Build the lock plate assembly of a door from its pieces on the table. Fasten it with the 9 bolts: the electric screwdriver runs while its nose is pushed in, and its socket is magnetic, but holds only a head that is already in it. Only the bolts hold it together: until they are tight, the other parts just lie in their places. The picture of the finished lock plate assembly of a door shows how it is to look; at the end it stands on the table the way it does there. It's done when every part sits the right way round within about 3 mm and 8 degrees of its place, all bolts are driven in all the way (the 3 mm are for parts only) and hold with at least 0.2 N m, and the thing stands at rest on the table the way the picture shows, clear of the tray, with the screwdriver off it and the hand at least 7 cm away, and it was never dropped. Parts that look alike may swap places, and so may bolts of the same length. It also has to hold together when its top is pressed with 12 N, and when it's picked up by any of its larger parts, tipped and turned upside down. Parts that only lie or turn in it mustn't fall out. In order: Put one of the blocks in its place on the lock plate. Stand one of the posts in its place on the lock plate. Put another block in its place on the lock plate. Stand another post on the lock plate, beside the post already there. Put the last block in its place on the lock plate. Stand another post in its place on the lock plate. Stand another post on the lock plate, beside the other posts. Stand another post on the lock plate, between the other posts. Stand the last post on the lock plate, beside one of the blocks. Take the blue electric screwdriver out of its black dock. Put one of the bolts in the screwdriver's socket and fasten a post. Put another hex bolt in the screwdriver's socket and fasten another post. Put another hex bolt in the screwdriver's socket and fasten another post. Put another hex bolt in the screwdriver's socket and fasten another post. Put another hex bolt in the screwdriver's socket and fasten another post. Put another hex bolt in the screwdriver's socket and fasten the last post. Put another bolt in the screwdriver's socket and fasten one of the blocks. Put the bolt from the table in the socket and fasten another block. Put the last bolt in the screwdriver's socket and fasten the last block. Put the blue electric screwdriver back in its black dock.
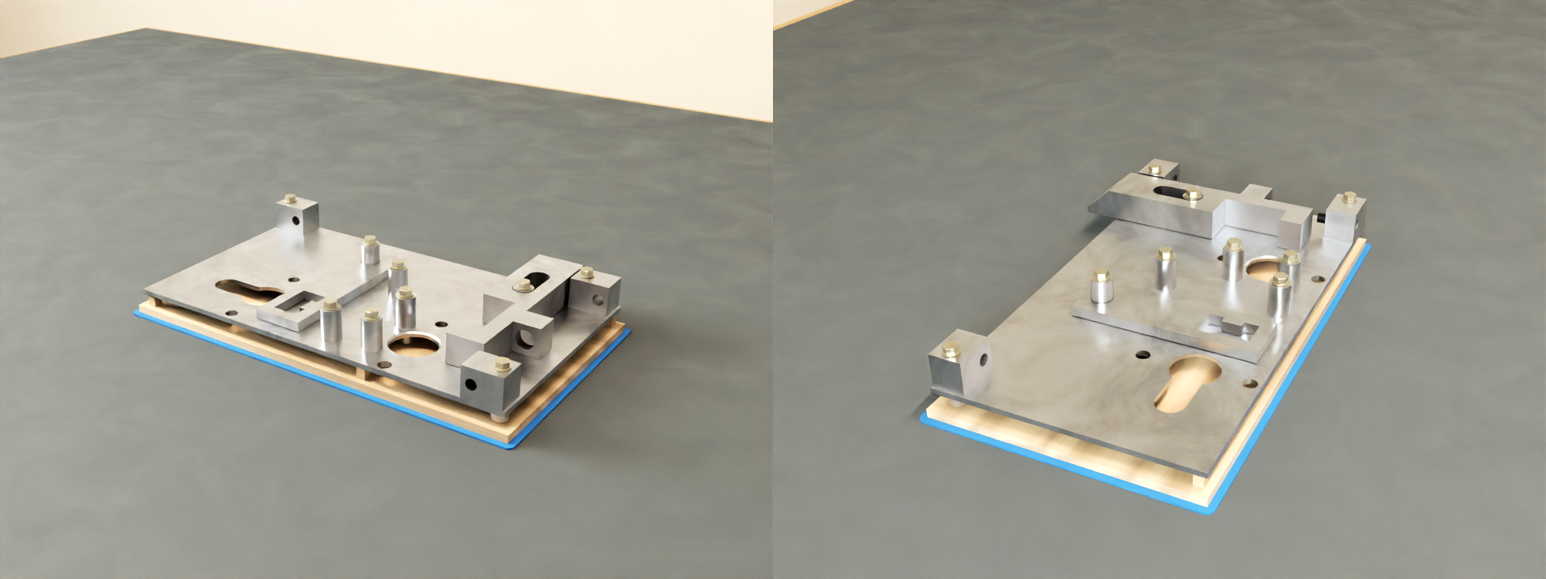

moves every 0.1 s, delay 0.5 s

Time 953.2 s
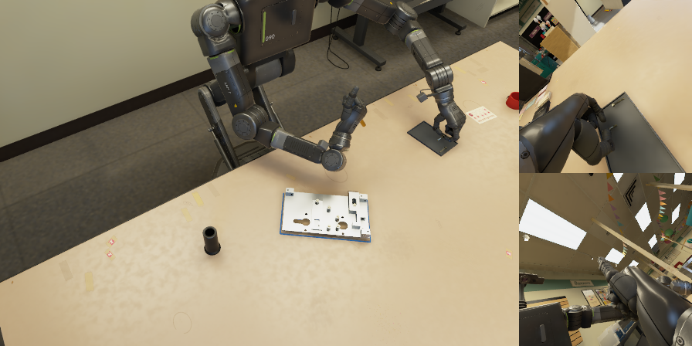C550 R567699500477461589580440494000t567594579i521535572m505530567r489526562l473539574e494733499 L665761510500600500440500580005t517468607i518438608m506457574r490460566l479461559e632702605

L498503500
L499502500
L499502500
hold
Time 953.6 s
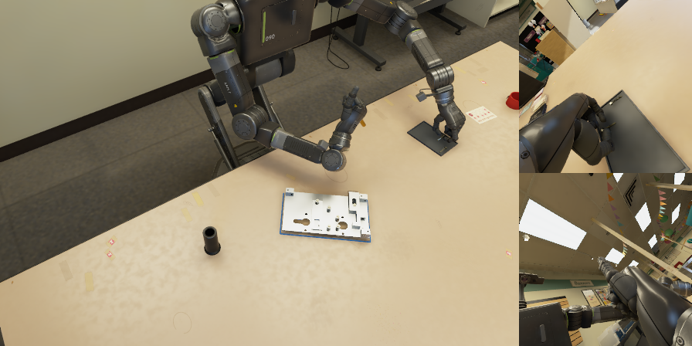C550 R567699500477461589580440494000t567594579i521535572m505530567r489526562l473539574e494733499 L665763510500600500445500584005t517468607i518438608m506457574r490460566l479461559e632702606

hold
Lt500496500i500503500
Lt500495500i500505500
hold
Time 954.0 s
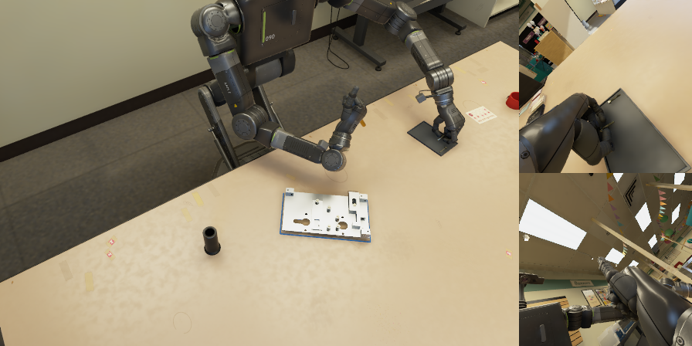C550 R567699500477461589580440494000t567594579i521535572m505530567r489526562l473539574e494733499 L665764510500600500446500584004t517468607i518439608m506457574r490460566l479461559e632703605

L498500501i500504501
Li500504501
Lt500499500i500504500
Lt500498500i501504500
Lt500496500
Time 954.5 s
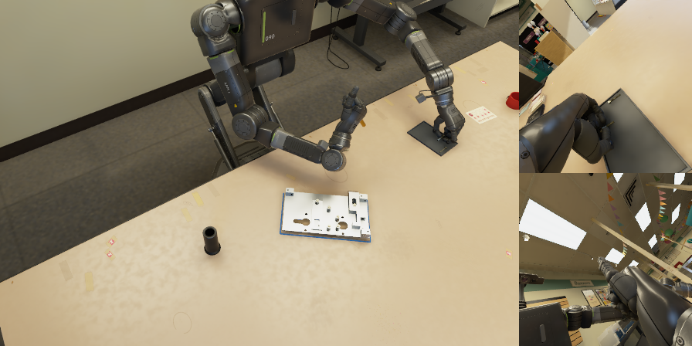C550 R567699500477461589580440494000t567594579i521535572m505530567r489526562l473539574e494733499 L665764510500600500446500584000t517464606i518442607m506457574r490460566l479461559e632703605

Lt500500499i500501500
Lt500499498i500501499m500500498r500500498l500500498
Lt500498498i500503498m500500497r500500497
L499500501i500503499m500500497l500500497
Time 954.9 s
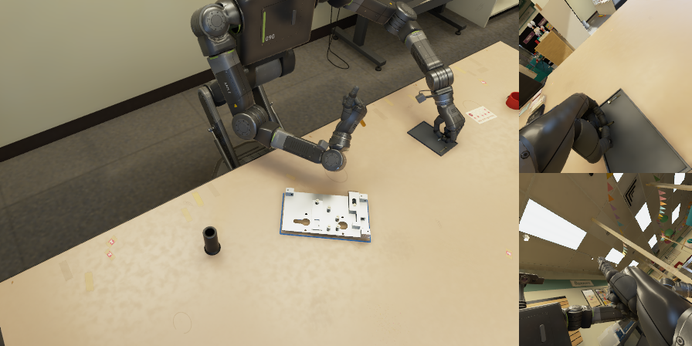C550 R567699500477461589580440494000t567594579i521535572m505530567r489526562l473539574e494733499 L665764510500600500445500584000t517462607i519447608m506457574r490460566l479461559e631703605

Li500502500m500500497r500500497
Lm500500497l500499498e490519500
Lt501498500
L499499501r499499499
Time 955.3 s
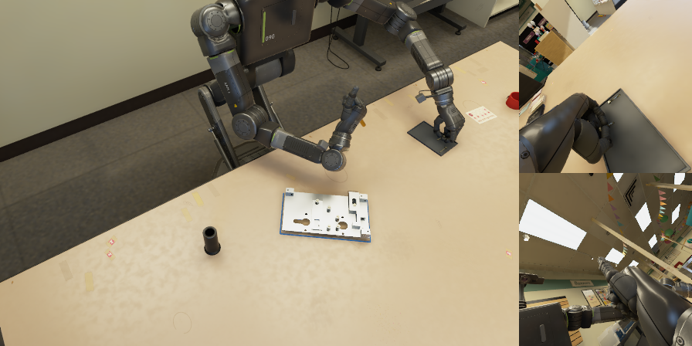C550 R567699500477461589580440494000t567594579i521535572m505530567r489526562l473539574e494733499 L665764510500600500445500584000t517462606i519447607m507457572r490460565l479461558e631703605

L499497501
L499495501
L499492501
L499489500
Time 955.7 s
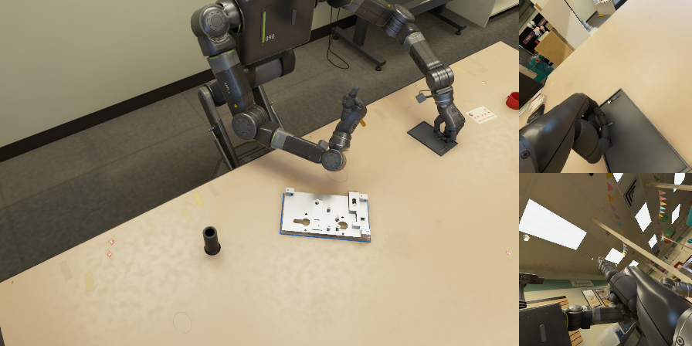C550 R567700500477461589580440494000t567594579i521535572m505530567r489526562l473539574e494734499 L665764510499600500445500584000t517461605i519448608m507457569r491460562l479460555e629708605

L499488500
L499488500
L499489500
L499492500m500500501
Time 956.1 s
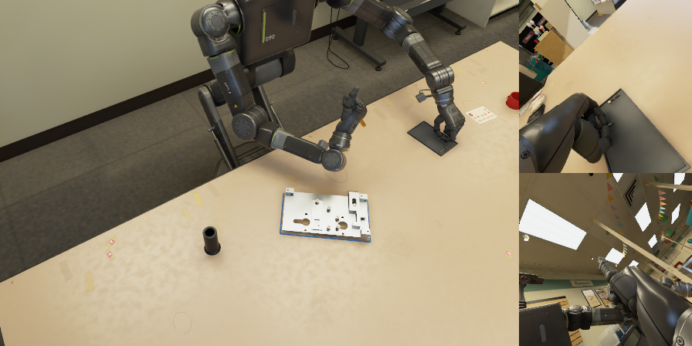C550 R567699500477461589580440494000t567594579i521535572m505530567r489526562l473539574e494734499 L665763510500600500446500584000t518461606i519448608m507457569r490459561l479460555e629707606

hold
hold
hold
hold
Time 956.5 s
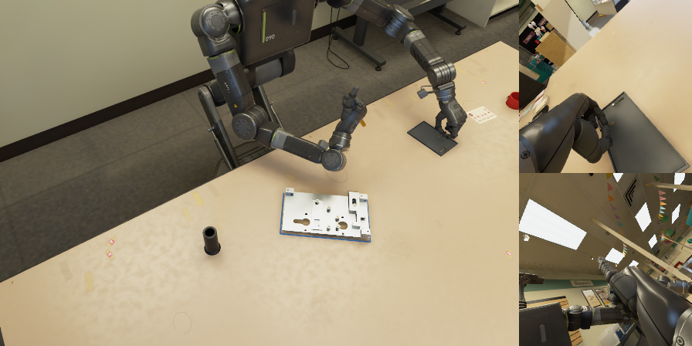C550 R567699500477461589580440494000t567594579i521535572m505530567r489526562l473539574e494734499 L665759510500600500445500584000t518461606i519448608m507457569r490459561l479460555e630705606

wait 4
Li501502498
hold
Lt500499500
hold
hold
hold
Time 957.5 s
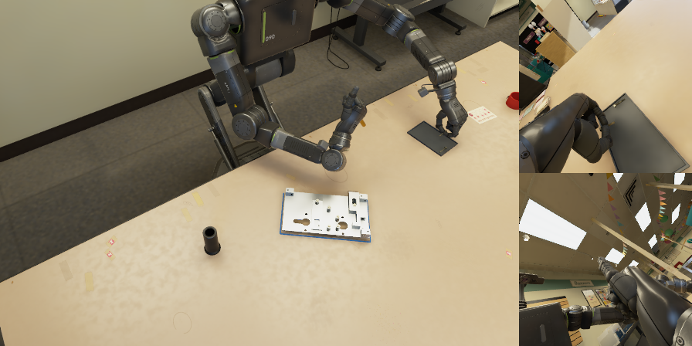C550 R567699500477461589580440494000t567594579i521535572m505530567r489526562l473539574e494734499 L665758510500600500445500584000t518461606i519448608m507457569r490459561l479460555e630705606

hold
hold
hold
hold
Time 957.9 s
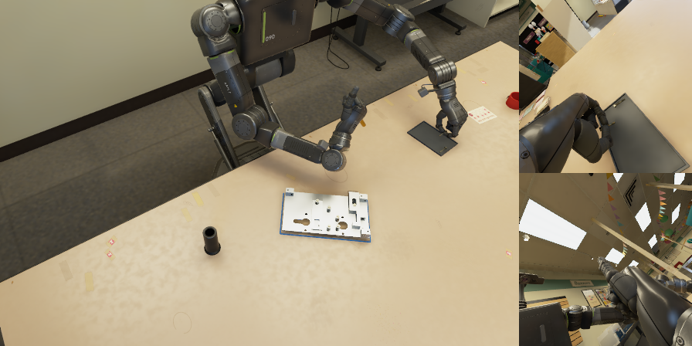C550 R567699500477461589580440494000t567594579i521535572m505530567r489526562l473539574e494734499 L665758510500600500445500584000t518461606i520447608m507457569r490459561l479460555e630705606

Li500502499
hold
hold
hold
hold
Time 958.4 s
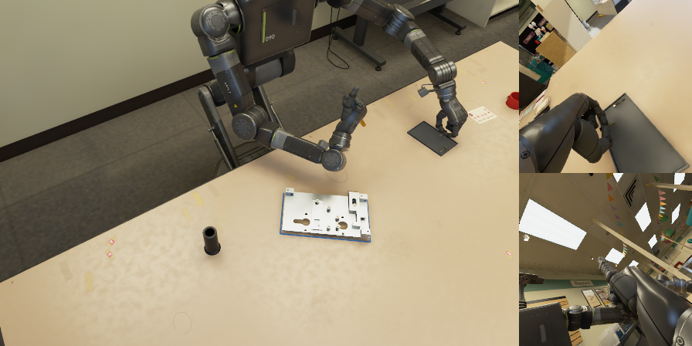C550 R567699500477461589580440494000t567594579i521535572m505530567r489526562l473539574e494734499 L665758510500600500445500584000t518461606i520448608m507457569r490459561l479460555e630705606

hold
hold
hold
hold
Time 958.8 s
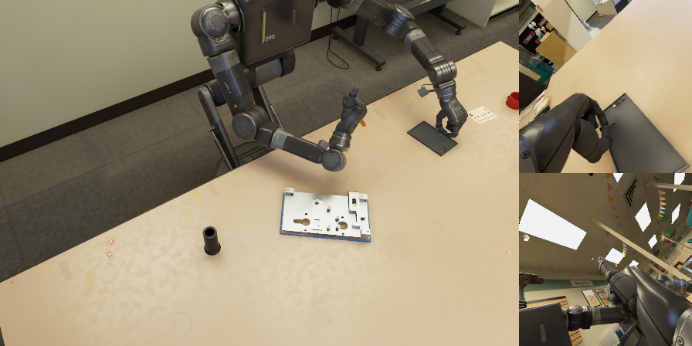C550 R567699500477461589580440494000t567594579i521535572m505530567r489526562l473539574e494734499 L665758510500600500445500584000t518461607i519448608m507457569r490459561l479460555e630705606

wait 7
L498498501
L496495506500498500500
L493491512500495500500
L490488520500492500500
L486487526500490500500
L483486531500486500500
L481485534501482500500
L481487533501481500500
L483490530500481500500
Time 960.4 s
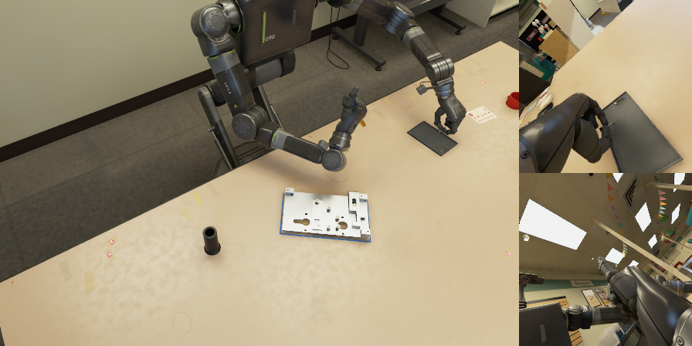C550 R567699500477461589580440494000t567594579i521535572m505530567r489526562l473539574e494734499 L663756513499600500442500581000t518461607i519448608m507457569r490459561l479460555e630704609

L485494527500480500500
L487496525501480501500
L488498522501481501500
L489499521501481500500
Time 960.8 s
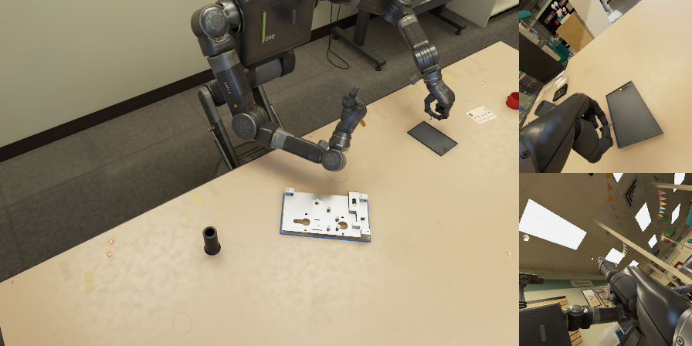C550 R567699500477461589580440494000t567594579i521535572m505530567r489526562l473539574e494733499 L656750528500600500423500564000t518461607i519448608m507457569r490459561l479460555e630698623

L489501519501480500500
L489503517501480500500
L490508515500481500500
L492512514500482500500e497510497
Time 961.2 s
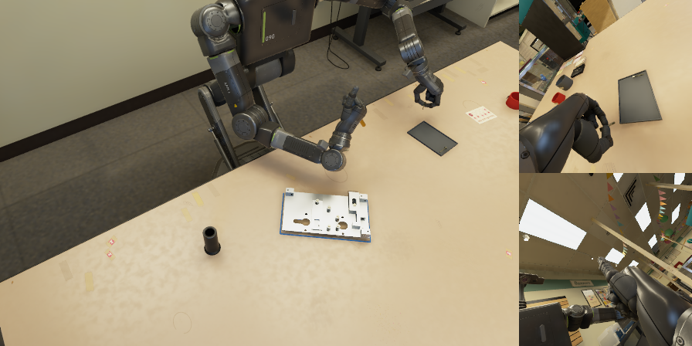C550 R567699500477461589580440494000t567594579i521535571m505530567r489526562l473539574e494733499 L651748538500600500410500543000t518461607i519448608m507457569r490459561l479460555e629695627

L494517510501485500500
L495521506501489500500
L497521502
L498516501
